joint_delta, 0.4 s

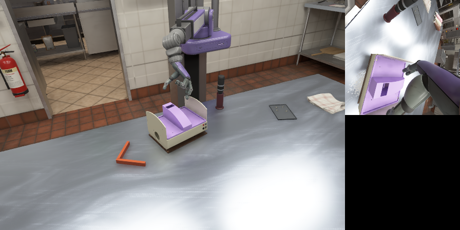R joints 39 90 98 20 -68 -118, 591 -385 206, 25 -57 -78, 47 78 -41, 93, tips 15 -10 122, 24 103 119, 6 105 123, -8 31 78, -18 32 70. Torso joints 682. Base. Camera 1529 -723 711, -80 27 -53, 35 93 -6

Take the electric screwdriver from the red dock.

R412483441206667869500t500501500i500500500m500500500r500500500l500500500 B500500500
